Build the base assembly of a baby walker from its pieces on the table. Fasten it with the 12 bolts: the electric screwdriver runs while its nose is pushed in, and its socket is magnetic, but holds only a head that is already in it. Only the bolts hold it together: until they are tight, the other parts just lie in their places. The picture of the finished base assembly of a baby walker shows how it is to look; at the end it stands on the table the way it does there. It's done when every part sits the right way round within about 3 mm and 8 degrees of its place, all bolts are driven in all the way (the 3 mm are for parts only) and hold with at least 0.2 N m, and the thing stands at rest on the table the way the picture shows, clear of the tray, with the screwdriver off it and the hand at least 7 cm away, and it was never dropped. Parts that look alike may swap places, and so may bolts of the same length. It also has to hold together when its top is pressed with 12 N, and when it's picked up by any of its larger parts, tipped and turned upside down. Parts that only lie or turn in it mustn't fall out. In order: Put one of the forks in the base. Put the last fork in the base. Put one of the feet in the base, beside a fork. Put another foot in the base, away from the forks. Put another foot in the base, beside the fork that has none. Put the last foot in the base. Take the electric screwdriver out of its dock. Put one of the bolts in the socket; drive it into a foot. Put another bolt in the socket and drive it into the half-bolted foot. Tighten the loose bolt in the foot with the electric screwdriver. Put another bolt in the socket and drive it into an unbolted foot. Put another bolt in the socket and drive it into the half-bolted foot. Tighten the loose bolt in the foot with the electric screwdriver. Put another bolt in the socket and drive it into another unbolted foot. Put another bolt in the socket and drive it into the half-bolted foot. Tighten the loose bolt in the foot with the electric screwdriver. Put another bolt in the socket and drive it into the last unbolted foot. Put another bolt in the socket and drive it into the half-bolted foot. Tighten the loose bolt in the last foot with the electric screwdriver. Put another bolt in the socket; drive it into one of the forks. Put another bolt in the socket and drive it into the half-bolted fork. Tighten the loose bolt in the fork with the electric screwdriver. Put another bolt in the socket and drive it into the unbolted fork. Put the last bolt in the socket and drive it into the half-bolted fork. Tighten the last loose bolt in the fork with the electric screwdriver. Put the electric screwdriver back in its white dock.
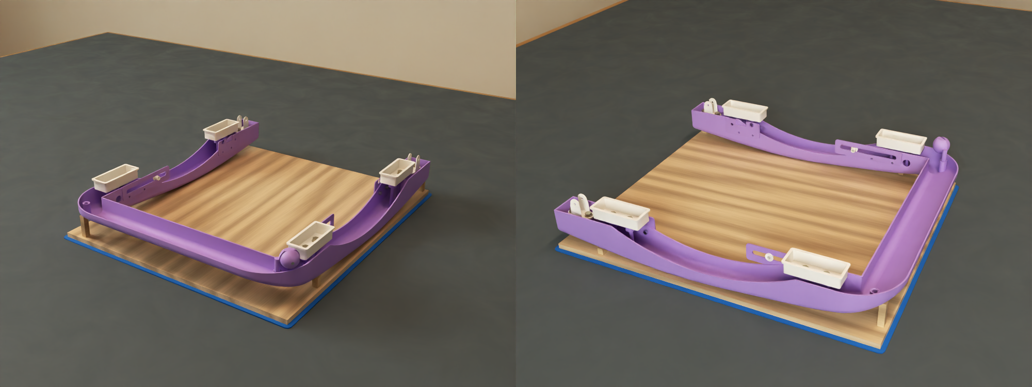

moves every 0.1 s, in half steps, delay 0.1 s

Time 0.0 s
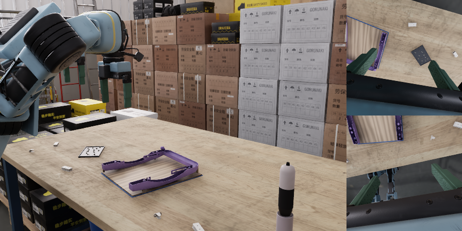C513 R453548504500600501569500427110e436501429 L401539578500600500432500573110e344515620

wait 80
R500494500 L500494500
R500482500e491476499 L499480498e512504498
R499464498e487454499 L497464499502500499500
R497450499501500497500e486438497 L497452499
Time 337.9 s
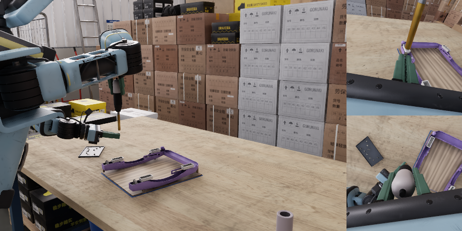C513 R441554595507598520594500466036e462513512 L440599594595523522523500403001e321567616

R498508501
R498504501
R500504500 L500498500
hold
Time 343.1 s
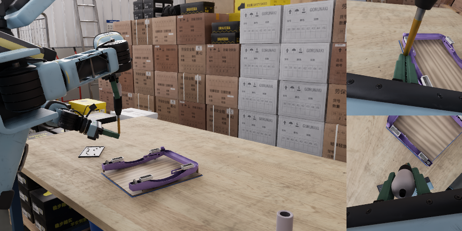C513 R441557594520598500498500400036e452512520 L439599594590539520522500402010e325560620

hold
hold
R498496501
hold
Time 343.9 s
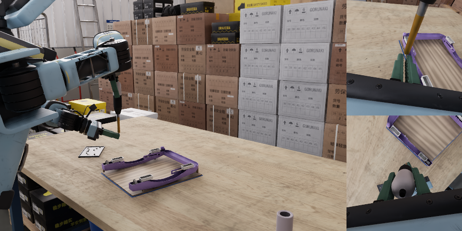C513 R441555593520598500498500400036e452511520 L439599594590539520522500402006e325560620

R503480490
R502482484
R501490487
hold
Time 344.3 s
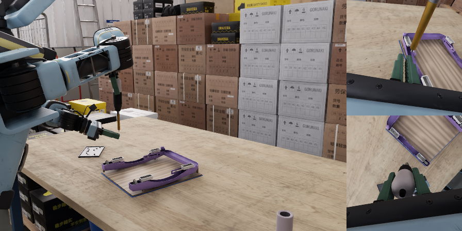C513 R442552591520598500498500400036e454509518 L439599594590539520522500402006e325560620

hold
hold
hold
hold
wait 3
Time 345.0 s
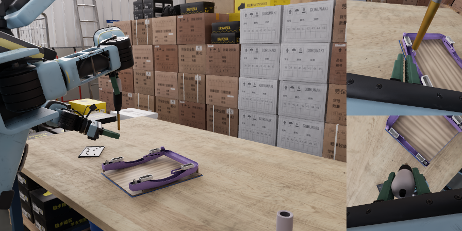C513 R442552591520598500498500400036e454509518 L439599594590539520522500402006e325560620

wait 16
R505500502500498500500 L494498502496498501503
R524508506500490500500 L481498505486492503500
R547520512500478500500e512506491 L470500511477488507500
R568530517500468500500 L469508525464482512500
R580536519500464500500 L473514536452474514500
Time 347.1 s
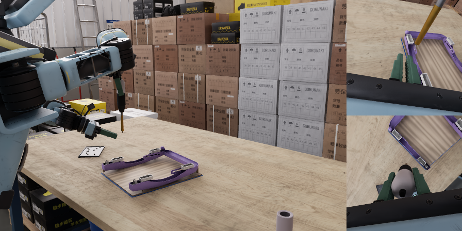C513 R449555593520598502509500400036e456511517 L435599596587545521529489405007e321557621

R584542519500462500500 L471524537446472516500
R584536519502462499500 L472520539446472516500
R582532518502462499500 L472520539449470517500
R577530516499464498500 L472520539451468519500
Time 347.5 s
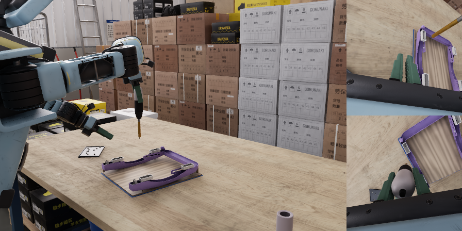C513 R467564597519598508537501407036e459517516 L428604604576562517551458424007e316553623

R563530514499470498500 L474520538453466518500
R547526510500476500500 L471520537454462520500
R526526507500486500500 L471520537457460521500
R512520504502494499500 L471518537458460520500
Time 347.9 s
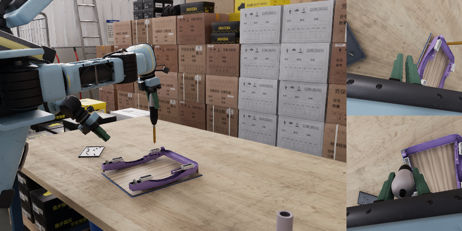C513 R480571600517598512555500417036e457522518 L422608612563577511573446459007e314550624

R503512501 L469520536461458521500e501486504
L469520536464456522500
L471518535466456524500
L471518535467454526500
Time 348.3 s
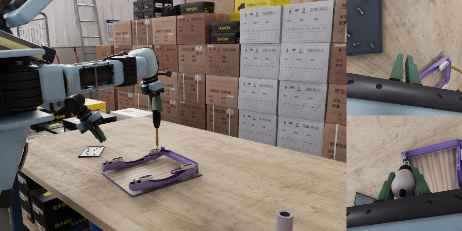C513 R481573601517598512556501417036e457523518 L416613620548588505588452501007e315548624

L471518537471452526500
L471518535473452525500
L470516533476450526500
L471516535477450528500
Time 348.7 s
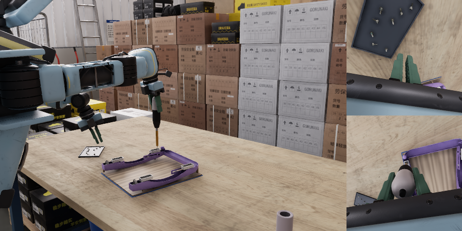C513 R481573601517598512556501417036e457523518 L409617627530595498587474542007e318548624

L474518533478454528500
L478522528483460522500e525500499
L484528519489472515500
L489528511495486508500
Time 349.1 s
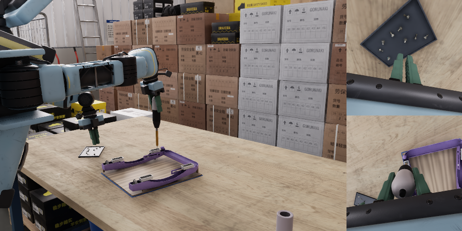C513 R481573601517598512556501417036e457523518 L404621634514598490571497571007e323548624

L494518502
L498504501500498500500
hold
L500500500
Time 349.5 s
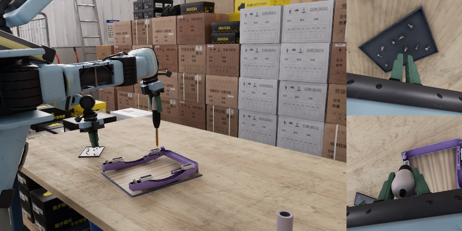C513 R481573601517598512556501417036e457523518 L403624635512599489568500574007e323550624

hold
hold
hold
hold
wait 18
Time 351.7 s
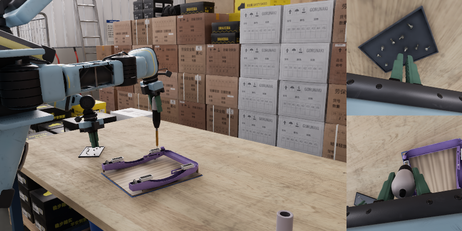C513 R481573601517598512556501417036e457523518 L403624635512599489568500573007e323550624

hold
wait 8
R499502496 L500502500500506500500
R495512493 L498508501500514500500
R495518493 L497512499500518500500
